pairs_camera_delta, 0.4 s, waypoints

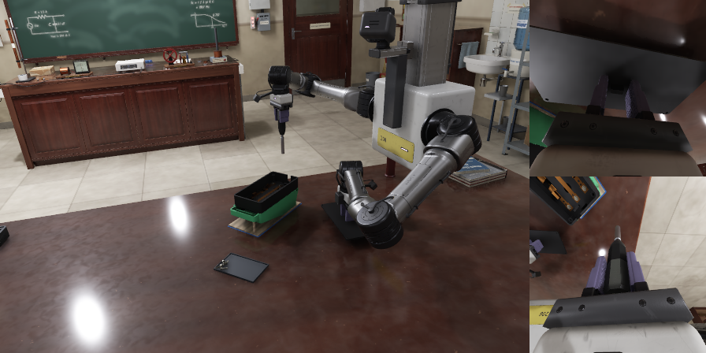R 69 -239 1639, 6 91 41, -45 -35 82, 29. L 301 138 1445, 4 90 44, 24 42 -88, 31. Base. Camera 779, -6 -91 -41

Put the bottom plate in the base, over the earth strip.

R: position x=+0 y=-1 z=+0 grip=-29 | L: position x=+0 y=+0 z=+0 rotation rx=+0.1 ry=-0.6 rz=+0.7 grip=-31 | base forward=+0 left=+0 turn_left=+0.0
